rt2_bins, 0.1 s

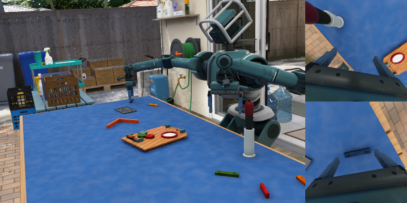R 386 -703 40, 0 0 -100, -45 -89 0, 106. L 330 376 162, 0 0 -100, 70 -71 0, 110. Base. Camera 1078 1418 520, -37 -90 -23, -92 39 -7

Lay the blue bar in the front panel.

0 127 128 123 128 128 128 12 128 128 128 128 128 128 0 128 128 128
